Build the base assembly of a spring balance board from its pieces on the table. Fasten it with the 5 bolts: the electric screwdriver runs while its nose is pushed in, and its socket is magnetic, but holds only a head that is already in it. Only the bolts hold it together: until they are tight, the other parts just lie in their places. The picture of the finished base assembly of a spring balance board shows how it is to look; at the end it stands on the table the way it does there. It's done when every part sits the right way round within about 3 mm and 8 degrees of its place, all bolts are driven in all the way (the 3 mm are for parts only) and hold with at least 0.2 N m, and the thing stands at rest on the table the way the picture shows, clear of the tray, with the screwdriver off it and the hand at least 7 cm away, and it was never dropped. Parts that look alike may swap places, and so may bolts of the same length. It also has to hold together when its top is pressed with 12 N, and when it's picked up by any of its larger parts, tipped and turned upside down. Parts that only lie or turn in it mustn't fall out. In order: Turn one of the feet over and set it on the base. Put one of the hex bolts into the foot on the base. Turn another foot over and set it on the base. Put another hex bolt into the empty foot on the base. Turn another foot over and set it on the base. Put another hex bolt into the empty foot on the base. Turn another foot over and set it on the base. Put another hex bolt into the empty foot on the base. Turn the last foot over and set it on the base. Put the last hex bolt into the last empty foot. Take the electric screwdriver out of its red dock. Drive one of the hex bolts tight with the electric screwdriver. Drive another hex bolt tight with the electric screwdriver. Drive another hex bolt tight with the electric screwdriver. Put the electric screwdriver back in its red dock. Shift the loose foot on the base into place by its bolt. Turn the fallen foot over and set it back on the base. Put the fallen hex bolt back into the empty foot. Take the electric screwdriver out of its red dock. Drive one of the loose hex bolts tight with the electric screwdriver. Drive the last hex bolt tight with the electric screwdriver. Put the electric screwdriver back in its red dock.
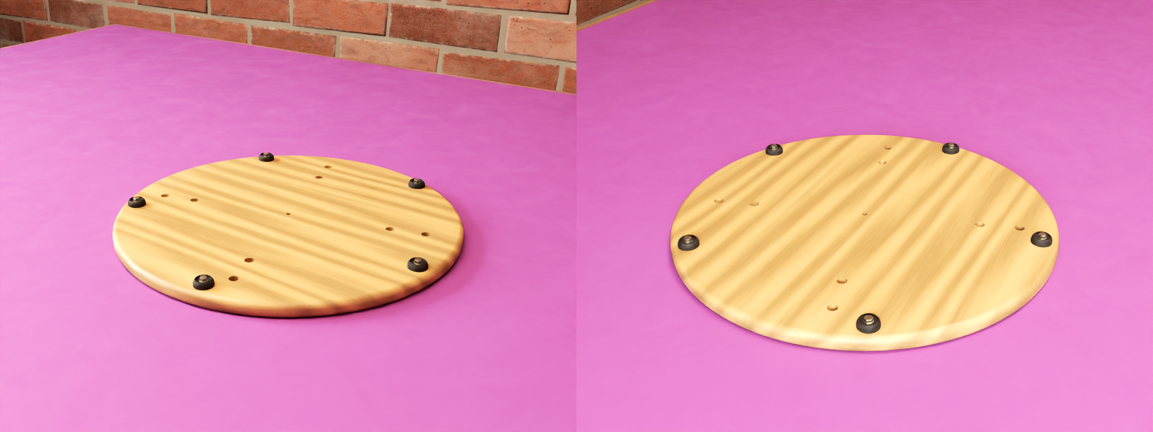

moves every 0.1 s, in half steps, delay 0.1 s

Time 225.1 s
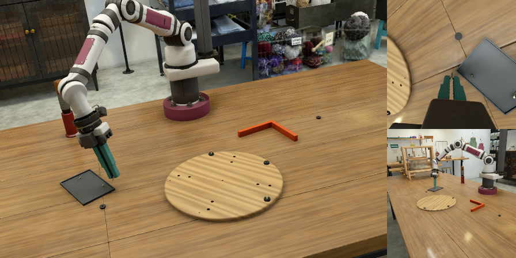C527 R438648490535593488413536533006

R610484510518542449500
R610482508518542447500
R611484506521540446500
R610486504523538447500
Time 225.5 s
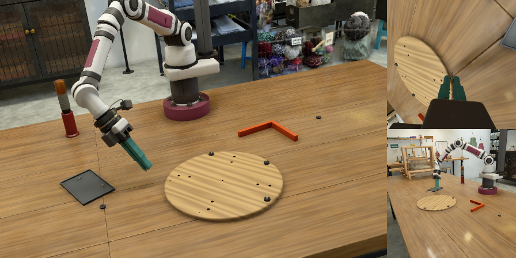C527 R458645492558580485441554559006

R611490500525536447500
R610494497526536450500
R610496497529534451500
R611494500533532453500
